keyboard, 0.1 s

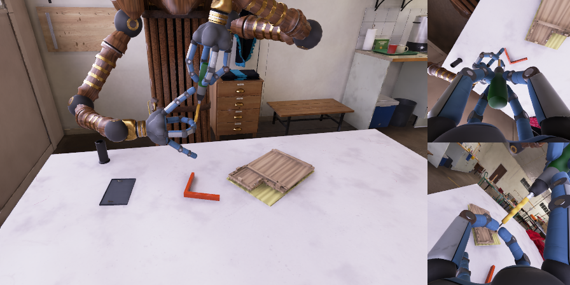R -63 405 875, 98 0 19, 19 1 -98, 4, tips 0 -12 163, 134 0 167, 0 12 163, -135 0 167. L -30 232 879, -23 97 -4, 95 23 22, 30, tips 0 25 178, 26 0 178, 1 -24 178, -23 0 178. Base. Camera 629, 1 48 88, 100 -1 0

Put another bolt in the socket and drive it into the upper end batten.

R> index 2 0 -1 ring -2 0 -1 L> x15
